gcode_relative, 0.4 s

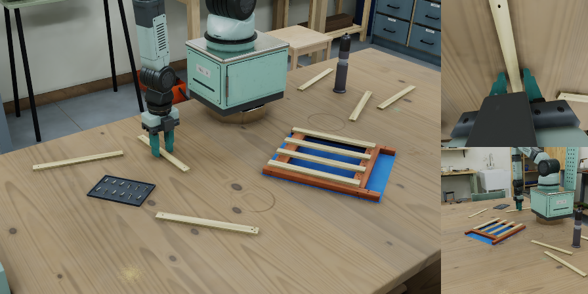R 101 -343 17, 0 0 -100, 6 -100 0, 36. Camera 1258 -960 778, -71 50 -50, 58 82 0

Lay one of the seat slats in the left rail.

G91 G1 X0.1 Y0.1 Z-0.6 A0.0 B0.0 C0.0 S0.0
